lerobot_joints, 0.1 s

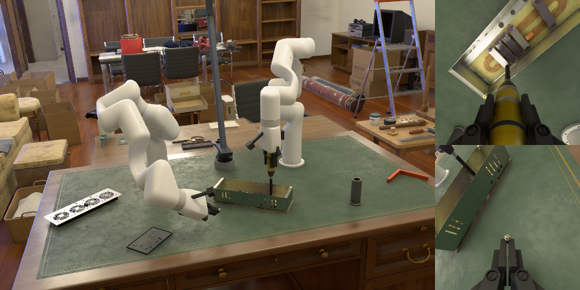R joints -39 40 41 114 33 60 -97, 517 -179 71, -25 80 -54, 87 -6 -48, 2. L joints 23 -10 12 136 2 54 -45, 388 99 182, 1 0 -100, -98 -20 -1, 33. Camera 1867 -446 856, -91 20 -36, 24 97 -5
{"right_j1.pos": -39.3, "right_j2.pos": 40.2, "right_j3.pos": 40.8, "right_j4.pos": 113.7, "right_j5.pos": 33.0, "right_j6.pos": 60.3, "right_j7.pos": -96.6, "right_grip.pos": 2, "left_j1.pos": 23.2, "left_j2.pos": -10.3, "left_j3.pos": 11.8, "left_j4.pos": 135.9, "left_j5.pos": 2.1, "left_j6.pos": 53.7, "left_j7.pos": -45.1, "left_grip.pos": 37}

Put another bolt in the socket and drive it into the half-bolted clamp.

{"right_j1.pos": -41.6, "right_j2.pos": 48.7, "right_j3.pos": 46.9, "right_j4.pos": 112.6, "right_j5.pos": 34.2, "right_j6.pos": 58.7, "right_j7.pos": -117.5, "right_grip.pos": 0, "left_j1.pos": 23.2, "left_j2.pos": -10.1, "left_j3.pos": 11.7, "left_j4.pos": 135.8, "left_j5.pos": 2.2, "left_j6.pos": 53.9, "left_j7.pos": -45.2, "left_grip.pos": 0}
